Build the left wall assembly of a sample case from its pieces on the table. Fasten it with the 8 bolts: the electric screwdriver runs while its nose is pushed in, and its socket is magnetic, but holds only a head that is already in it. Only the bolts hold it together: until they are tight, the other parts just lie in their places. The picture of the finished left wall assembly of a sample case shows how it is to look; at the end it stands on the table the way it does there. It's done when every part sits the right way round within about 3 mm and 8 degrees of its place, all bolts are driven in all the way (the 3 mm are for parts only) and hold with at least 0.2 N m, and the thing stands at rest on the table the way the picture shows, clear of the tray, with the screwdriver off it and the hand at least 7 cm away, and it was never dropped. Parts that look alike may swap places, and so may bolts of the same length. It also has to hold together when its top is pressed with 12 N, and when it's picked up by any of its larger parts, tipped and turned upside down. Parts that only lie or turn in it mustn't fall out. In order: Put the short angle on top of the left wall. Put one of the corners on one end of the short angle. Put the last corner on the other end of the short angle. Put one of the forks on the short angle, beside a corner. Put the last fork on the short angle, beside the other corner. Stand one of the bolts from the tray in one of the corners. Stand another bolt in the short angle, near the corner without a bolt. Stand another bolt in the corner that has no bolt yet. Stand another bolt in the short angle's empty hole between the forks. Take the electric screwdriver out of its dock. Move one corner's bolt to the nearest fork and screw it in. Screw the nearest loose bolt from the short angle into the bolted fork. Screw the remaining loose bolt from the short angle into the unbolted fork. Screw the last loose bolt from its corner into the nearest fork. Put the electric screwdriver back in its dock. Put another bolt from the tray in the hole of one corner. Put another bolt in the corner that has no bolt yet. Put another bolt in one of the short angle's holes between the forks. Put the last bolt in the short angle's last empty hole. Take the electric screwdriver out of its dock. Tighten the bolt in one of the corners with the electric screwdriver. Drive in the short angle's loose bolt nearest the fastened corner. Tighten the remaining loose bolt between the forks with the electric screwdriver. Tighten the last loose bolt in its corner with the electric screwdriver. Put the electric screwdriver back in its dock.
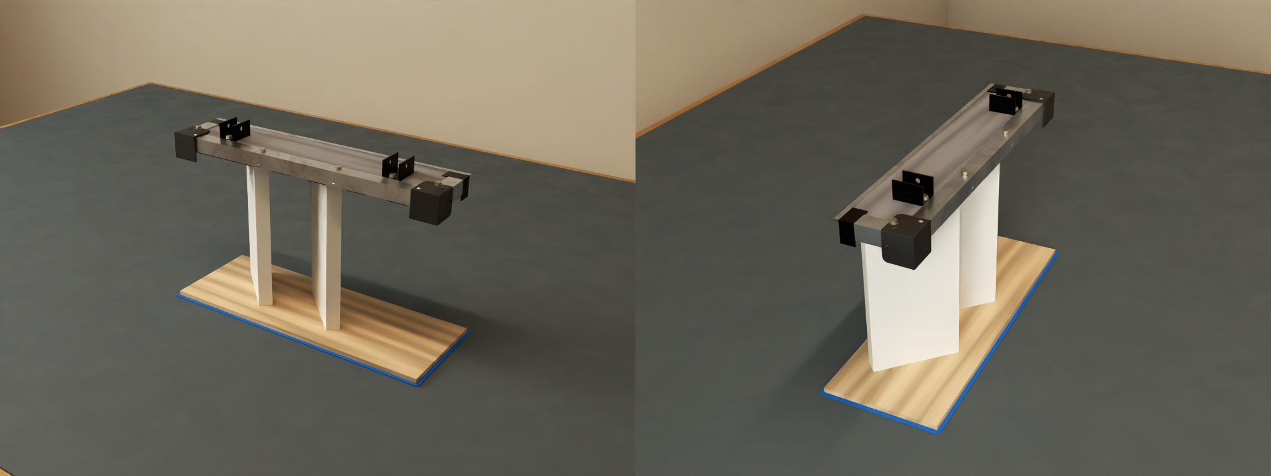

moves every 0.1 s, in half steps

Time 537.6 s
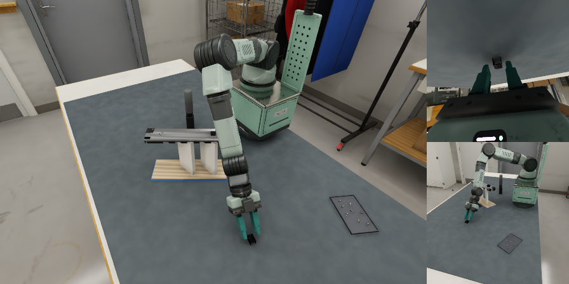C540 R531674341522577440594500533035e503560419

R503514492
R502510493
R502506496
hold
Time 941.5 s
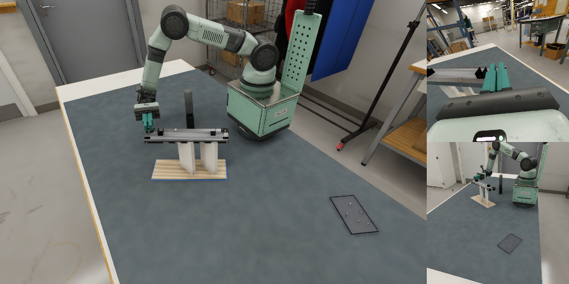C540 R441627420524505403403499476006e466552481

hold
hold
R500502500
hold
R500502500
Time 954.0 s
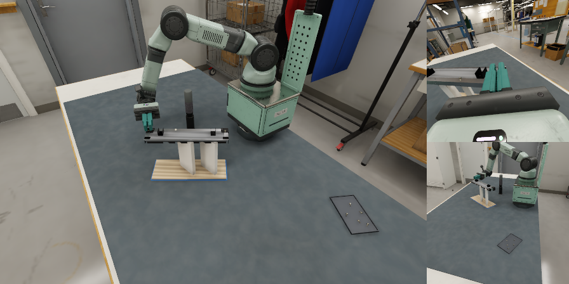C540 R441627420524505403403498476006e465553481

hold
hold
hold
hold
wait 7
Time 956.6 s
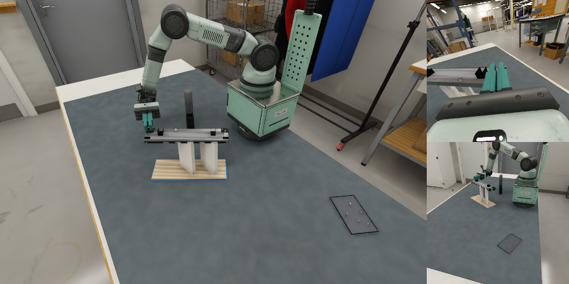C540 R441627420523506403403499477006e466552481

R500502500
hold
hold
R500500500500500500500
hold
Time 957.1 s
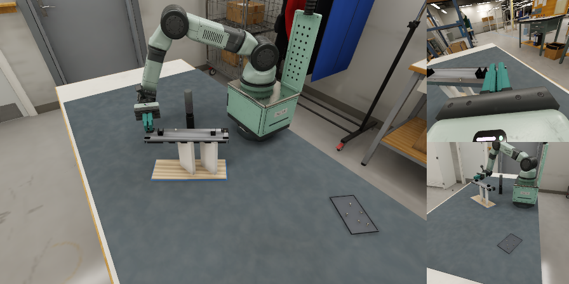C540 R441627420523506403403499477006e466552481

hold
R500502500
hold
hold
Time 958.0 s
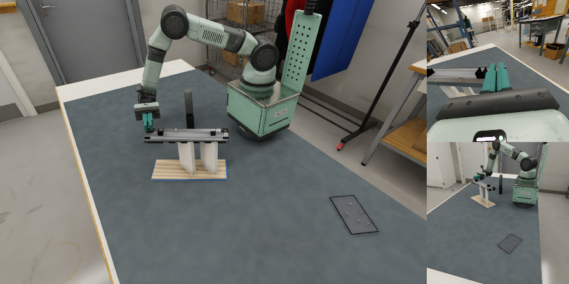C540 R441627420523505403403499477006e466552481

hold
Re492506575
hold
hold
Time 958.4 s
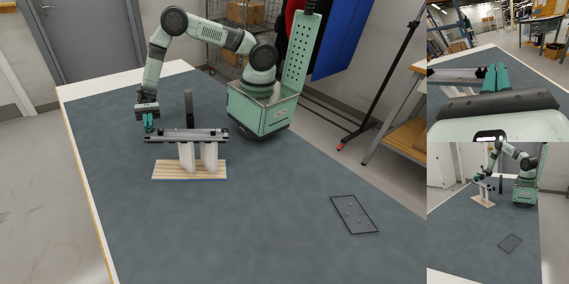C540 R441628420523505403403499477006e464553491

hold
hold
hold
hold
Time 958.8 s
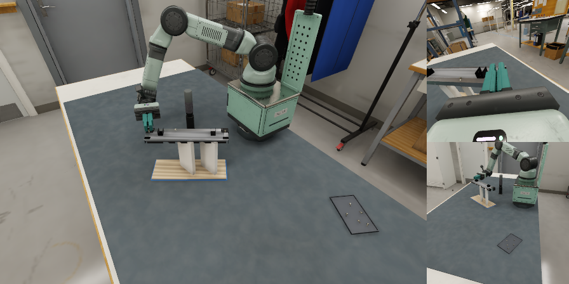C540 R441628420523506403403499477006e465553491

hold
hold
hold
hold
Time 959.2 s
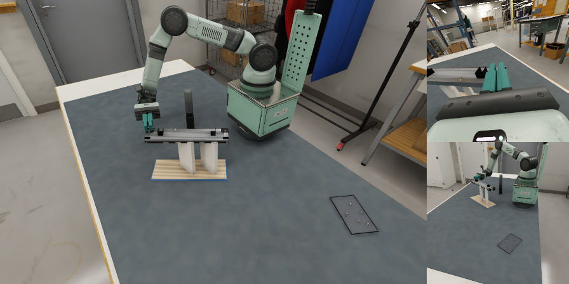C540 R441628420523506403403499477006e465553491

hold
hold
hold
hold
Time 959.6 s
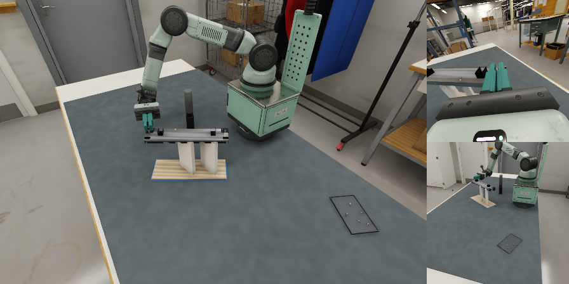C540 R441628420523506403403499477006e465553491

hold
hold
hold
hold
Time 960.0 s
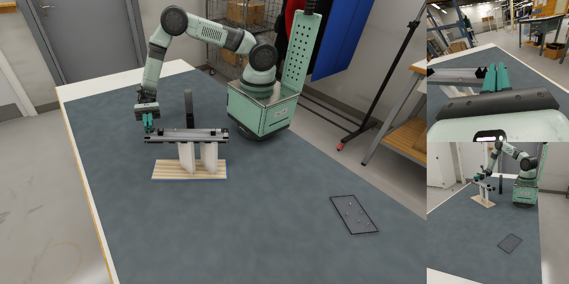C540 R441628420523506403403499477006e465553491

hold
hold
hold
hold
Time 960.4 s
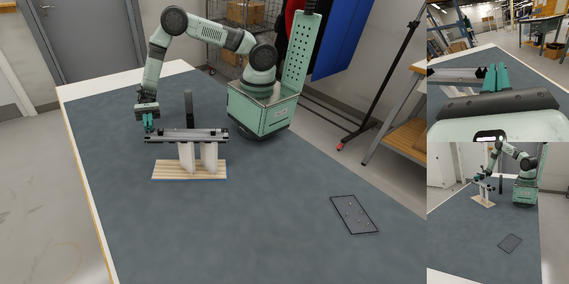C540 R441628420523506403403499477006e465553491

hold
hold
hold
hold
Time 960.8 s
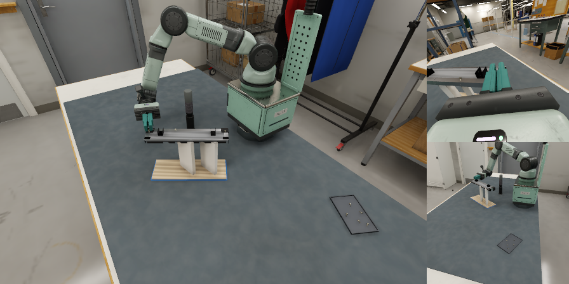C540 R441628420523506403403499477006e465553491

hold
hold
hold
hold
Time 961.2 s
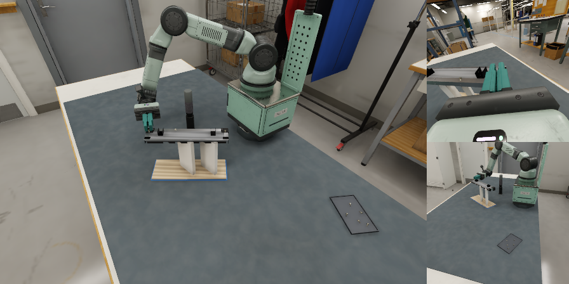C540 R441628420523506403403499477006e465553491

hold
hold
hold
hold
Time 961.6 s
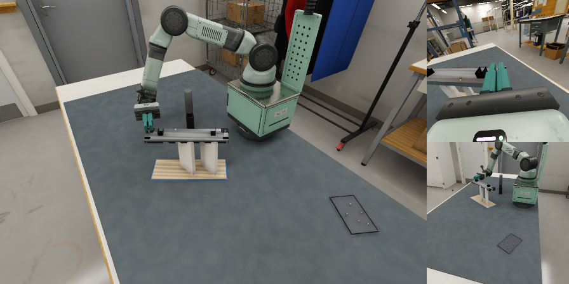C540 R441628420523506403403499477006e465553491

hold
hold
hold
hold
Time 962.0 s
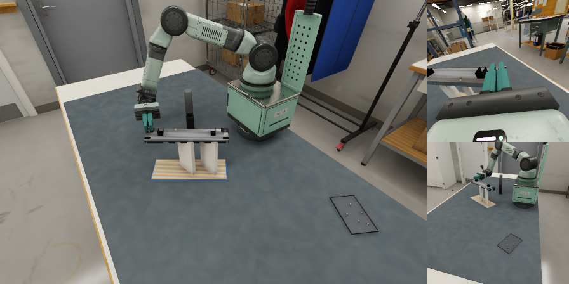C540 R441628420523506403403499477006e465553491

hold
hold
hold
hold
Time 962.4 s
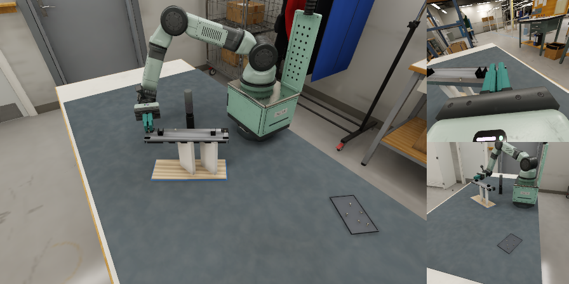C540 R441628420523506403403499477006e465553491

hold
hold
hold
hold
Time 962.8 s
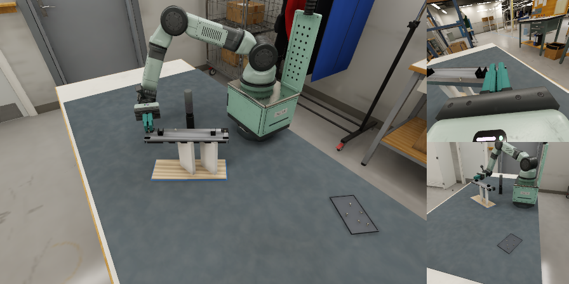C540 R441628420523506403403499477006e465553491

hold
hold
hold
hold
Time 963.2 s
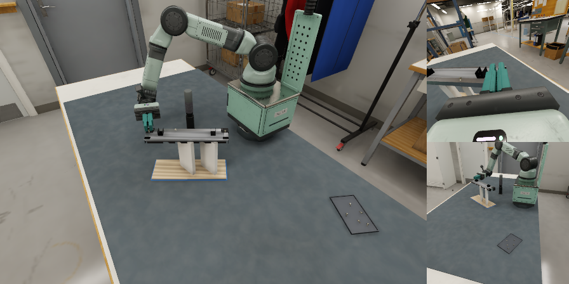C540 R441628420523506403403499477006e465553491

hold
hold
hold
hold
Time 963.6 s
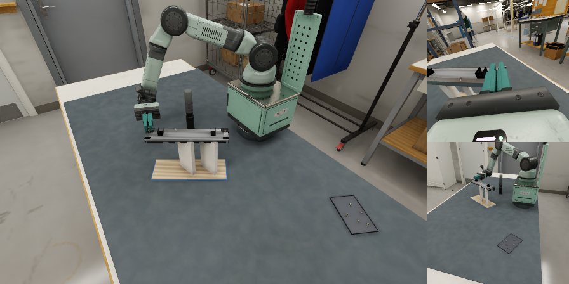C540 R441628420523506403403499477006e465553491

hold
hold
hold
hold
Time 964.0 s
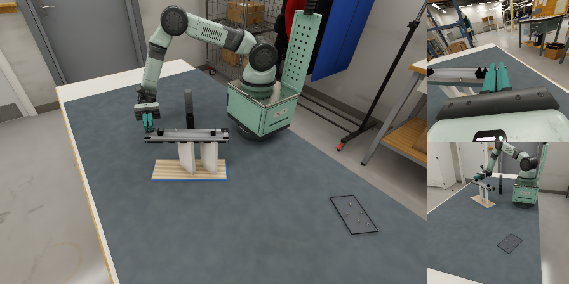C540 R441628420523506403403499477006e465553491

hold
hold
hold
hold
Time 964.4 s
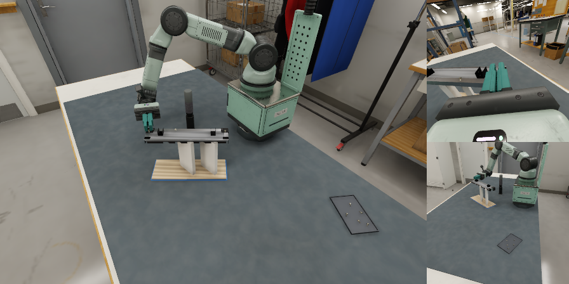C540 R441628420523506403403499477006e465553491

hold
hold
hold
hold
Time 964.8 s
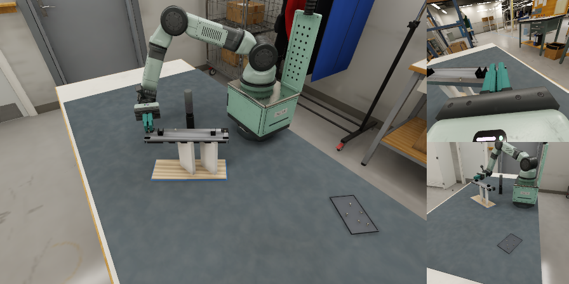C540 R441628420523506403403499477006e465553491

hold
hold
hold
hold
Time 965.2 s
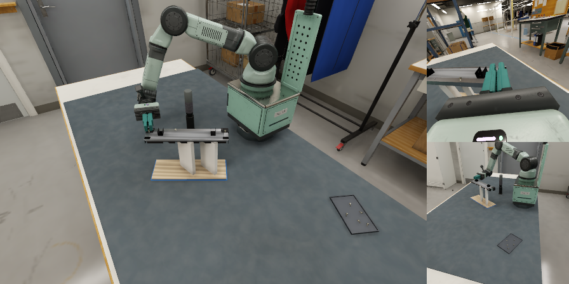C540 R441628420523506403403499477006e465553491

hold
hold
R500502500
hold
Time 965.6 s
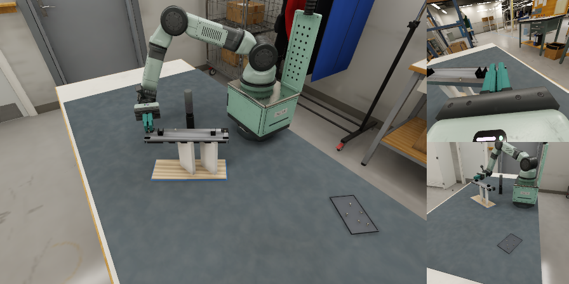C540 R441628420523506403403499477006e465553491

hold
R500502500
hold
R503502500
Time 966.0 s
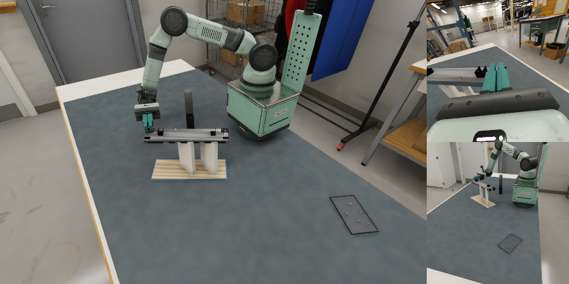C540 R441628420523506403403499477006e464553491

hold
R500502500
hold
R500504500
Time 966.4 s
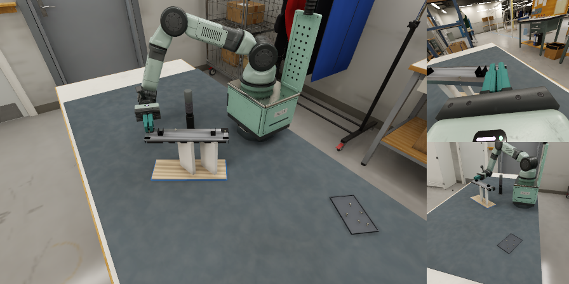C540 R441628420523505403403499477006e464554491

hold
hold
hold
hold
hold
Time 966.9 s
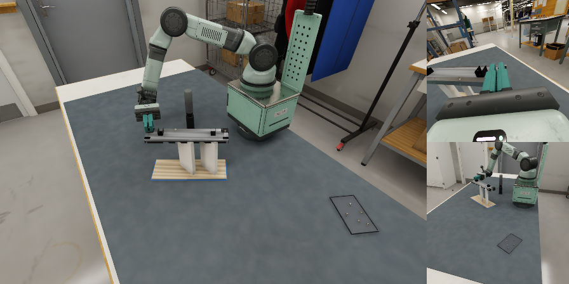C540 R441629420523505403403499477006e464554491

hold
hold
hold
hold
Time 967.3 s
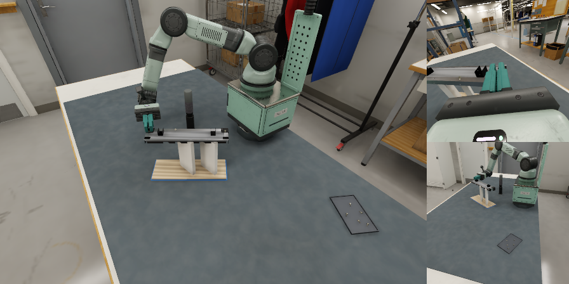C540 R441629420523505403403499477006e464554491

hold
hold
hold
hold
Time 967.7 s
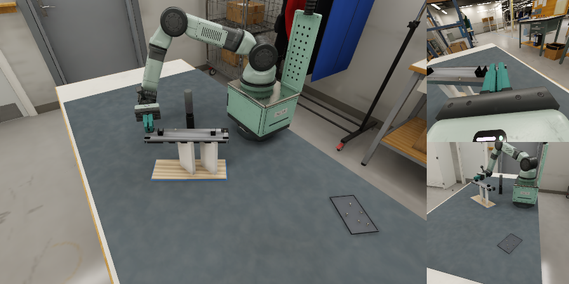C540 R441629420523505403403499477006e464554491

hold
hold
hold
hold
hold
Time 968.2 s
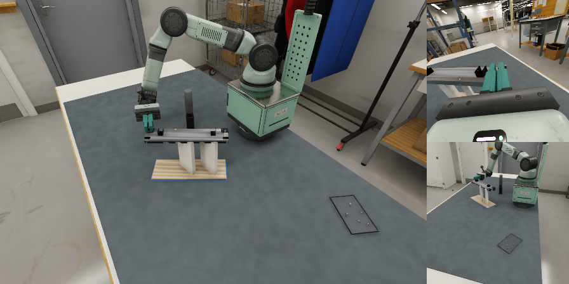C540 R441629420523505403403499477006e464554491

hold
hold
hold
hold
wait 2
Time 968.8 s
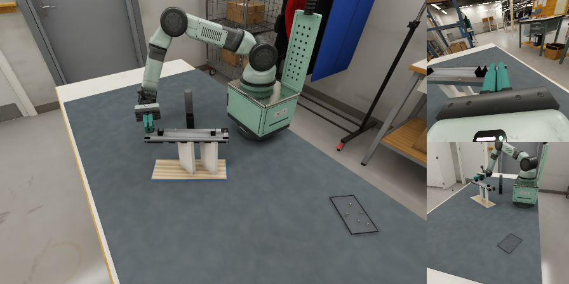C540 R441629420523505403403499477006e464554491

hold
hold
hold
hold
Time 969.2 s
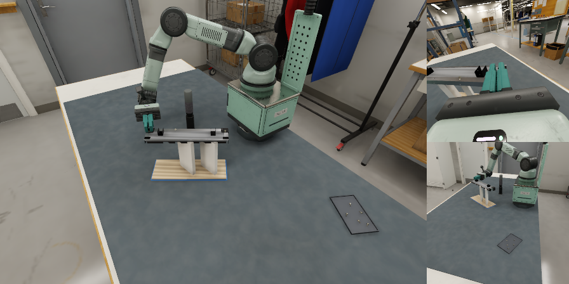C540 R441629420523505403403499477006e464554491

hold
hold
hold
hold
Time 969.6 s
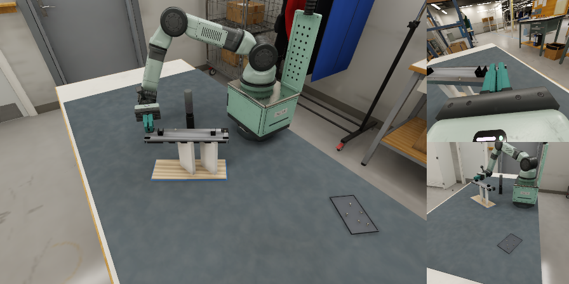C540 R441629420523505403403499477006e464554491

hold
hold
hold
hold
hold
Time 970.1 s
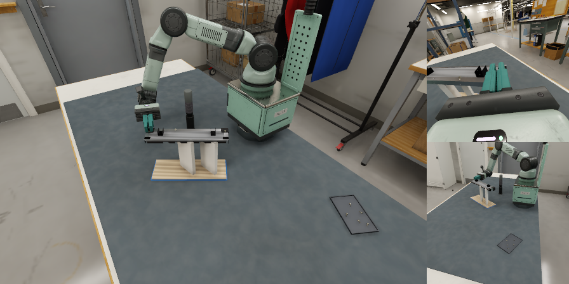C540 R441629420523505403403499477006e464554491

hold
hold
hold
hold
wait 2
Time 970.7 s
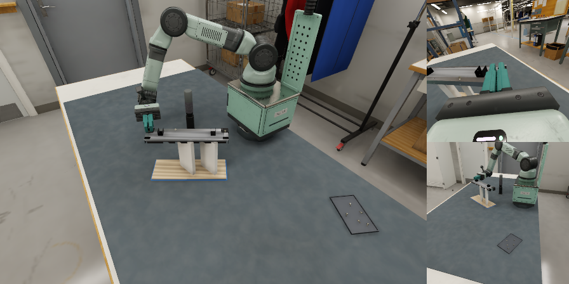C540 R441629420523505403403499477006e464554491

hold
hold
hold
hold
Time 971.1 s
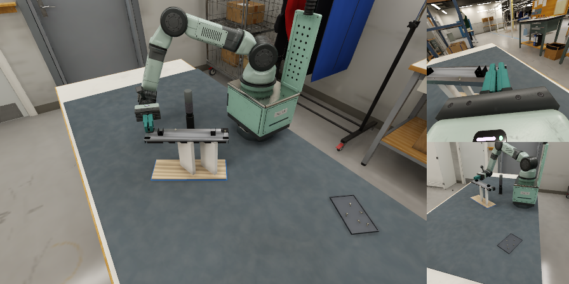C540 R441629420523505403403499477006e464554491

hold
hold
hold
hold
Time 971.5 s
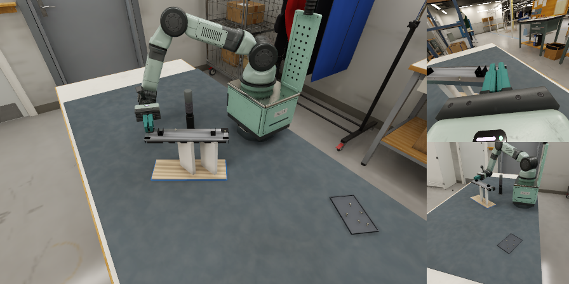C540 R441629420523505403403499477006e464554491

hold
hold
hold
hold
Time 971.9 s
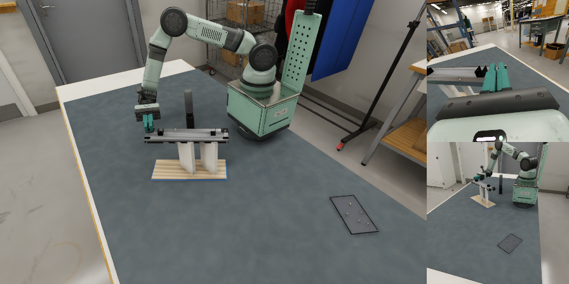C540 R441629420523505403403499477006e464554491

hold
R500502500500500500514
R500502500500500500503
hold
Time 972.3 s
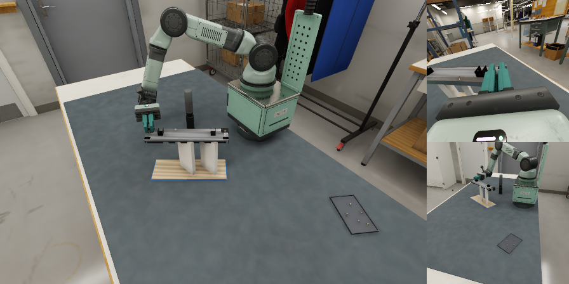C540 R441629420523505403403499477013e464554491

hold
hold
hold
hold
hold
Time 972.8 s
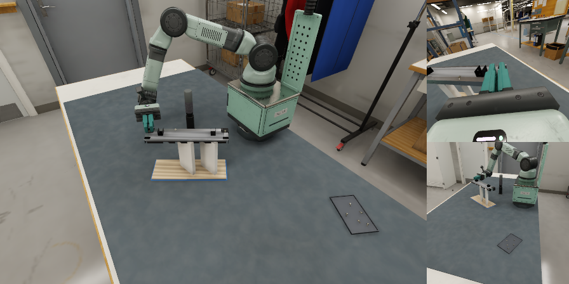C540 R441629420523505403403499477008e464554491

hold
hold
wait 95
R500498500
R500490503
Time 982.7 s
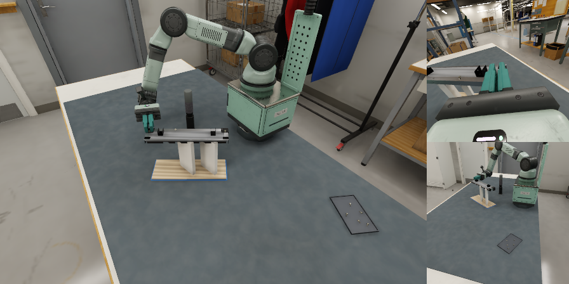C540 R441629420523505403403499477008e464554491

R503480500500498500514
R512466495501496501500
R527456479503494500500
R549454456504492502500
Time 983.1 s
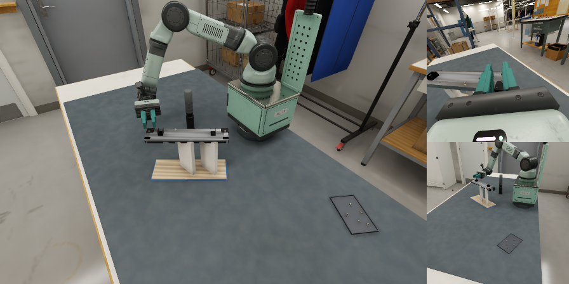C540 R444622419525506403403498475022e467548490

R570454437504490502500
R579460432507488502500
R583462431510484502500
R586466431511480503500
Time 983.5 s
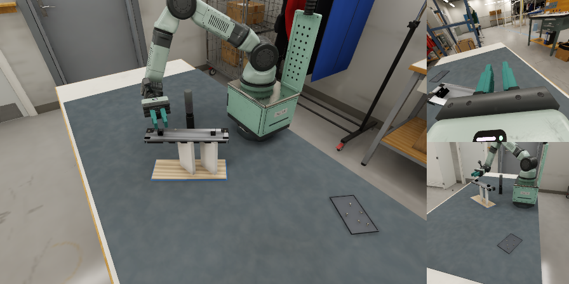C540 R457615407532510406405498468022e473536482

R585472436512478505500
R591478442514476506500
R596482446515474508500
R600484447517472509500
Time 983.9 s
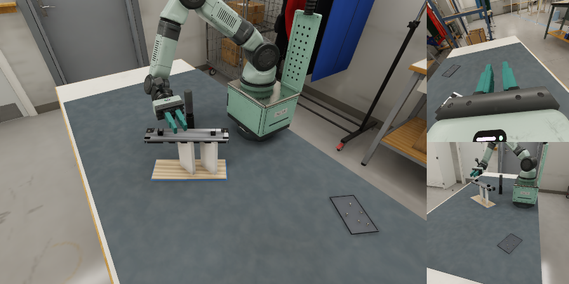C540 R478609393548521415413499451022e482527473

R603486447516468512500
R602494451516466512500
R603500453518466514500
R604506457516464515500
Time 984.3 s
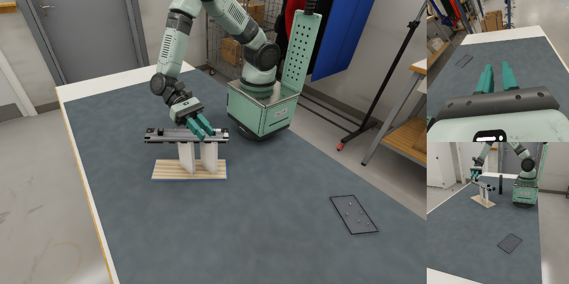C540 R500607383563536432427498432022e492521462

R606510459516462518500
R608516462516460521500
R608520467514460522500
R603526471514460522500
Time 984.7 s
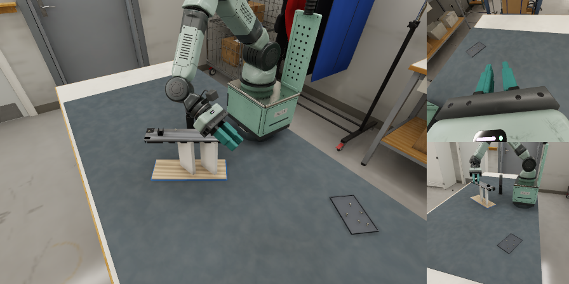C540 R522610376573552455449498414022e502519451

R603532471513458523500
R603538471510458526500
R600542474507458526500
R599544478507458526500
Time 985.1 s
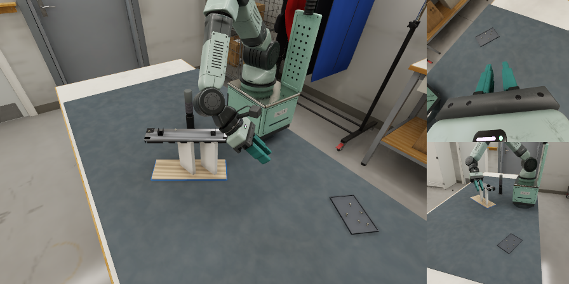C540 R540617371573565479473498404022e513521438

R596548484506458527500
R594550485501458528500
R596552484500458527500
R592552482497460527500
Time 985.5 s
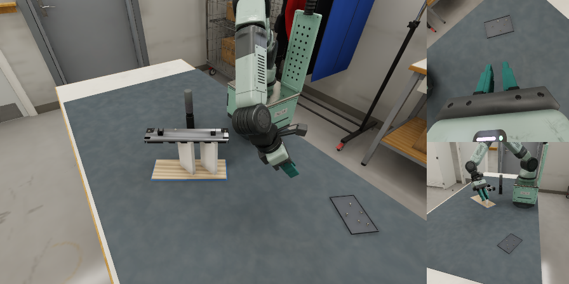C540 R563628367560580504508499400022e528527425

R589554485496460525500
R590558489493460525500
R591562493493460525500
R587560495490462525500
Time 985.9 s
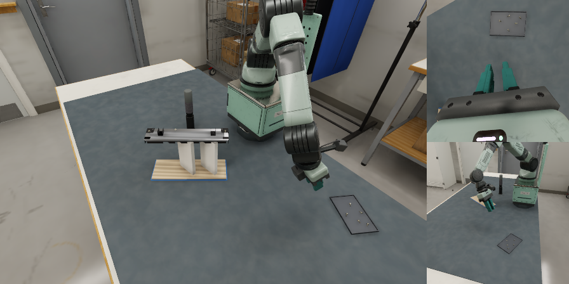C540 R581640364541590515536499407022e546534416

R589560498489460523500
R591562499488460522500
R591564502486460521500
R585566504483462520500
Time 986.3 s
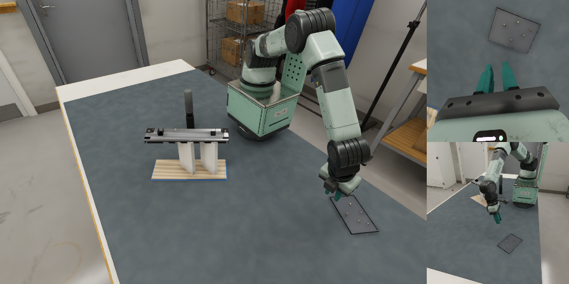C540 R600653364522596517562500421022e566543413

R579566507484464518500
R575564508484466515500
R570562506485470513500
R551554505488478511500
